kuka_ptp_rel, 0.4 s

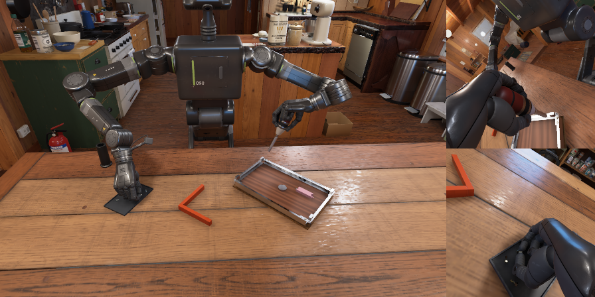R joints 68 66 -92 108 42 -37 67, 482 -263 -2, 0 22 -98, 100 4 1, 0, tips 17 37 106, 18 57 108, 7 43 74, -10 40 66, -21 39 60. L joints 34 66 -18 106 129 -95 -78, 334 272 199, -3 -35 -94, 37 87 -33, 28, tips 14 -24 124, 23 -67 125, 6 -67 125, -10 -43 56, -22 -42 51. Torso joints 251. Base. Camera 1194 1 658, -84 5 -54, 5 100 0

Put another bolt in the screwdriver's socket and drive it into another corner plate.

R: PTP_REL {A1 0.10, A2 0.01, A3 0.04, A4 0.07, A5 0.15, A6 -0.12, A7 -0.08}
R: SET_thumb({thumb_x 0.3, thumb_y 2.5, thumb_z 0.3})
R: SET_index({index_x 0.4, index_y -3.4, index_z 0.0})
L: GRIP(12.9)
L: SET_thumb({thumb_x 1.5, thumb_y 0.3, thumb_z 0.0})
